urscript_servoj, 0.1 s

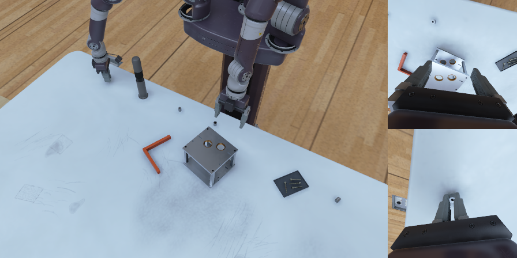R joints 58 71 25 63 1 22 0, 295 -556 783, 0 1 -100, 85 52 1, 13. L joints -13 3 64 100 -18 5 30, 350 129 954, 14 0 -99, 0 100 0, 94. Torso joints 820. Base. Camera 1018 362 1863, -50 -29 -81, -50 87 0
servoj([1.0093, 1.2313, 0.4299, 1.1032, 0.0161, 0.3762, -0.0032]) # right
rq_move(218) # right
servoj([-0.2227, 0.0574, 1.1120, 1.7442, -0.3146, 0.0916, 0.5240]) # left
rq_move(0) # left
set_torso([0.820])
set_base([0.000, 0.000, 0.0000])

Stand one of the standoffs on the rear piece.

servoj([1.0110, 1.2166, 0.4348, 1.1160, 0.0167, 0.3733, -0.0056]) # right
rq_move(233) # right
servoj([-0.2222, 0.0579, 1.1109, 1.7454, -0.3140, 0.0908, 0.5229]) # left
